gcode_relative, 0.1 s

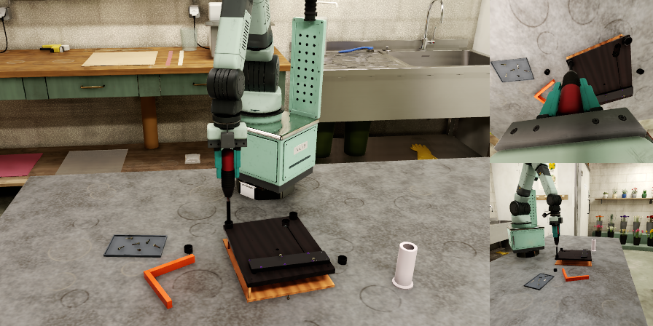R 332 128 212, 3 3 -100, -68 74 0, 34. Camera 1141 840 712, -71 -58 -40, -63 78 0

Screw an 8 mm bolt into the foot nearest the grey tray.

G91 G1 X-0.7 Y0.0 Z0.0 A0.0 B0.0 C0.0 S0.0
